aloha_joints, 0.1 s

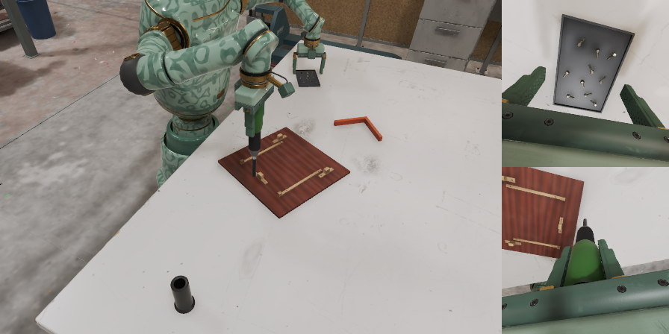R joints 126 64 -91 84 153 -141 76, 518 -440 283, -1 0 -100, -1 -100 0, 37. L joints 76 77 -76 124 107 -98 15, 408 349 38, -1 0 -100, 89 46 -1, 110. Torso joints 216. Base. Camera 815 -1074 792, -32 66 -68, 90 44 0
[1.319, 1.347, -1.334, 2.165, 1.873, -1.712, 0.258, 1.00, 2.193, 1.121, -1.593, 1.468, 2.665, -2.462, 1.333, 0.33, 0.216, 0.000, 0.000, 0.000]

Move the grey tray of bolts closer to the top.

[1.312, 1.347, -1.335, 2.160, 1.864, -1.702, 0.250, 1.00, 2.197, 1.119, -1.595, 1.465, 2.671, -2.466, 1.336, 0.01, 0.216, 0.000, 0.000, 0.000]
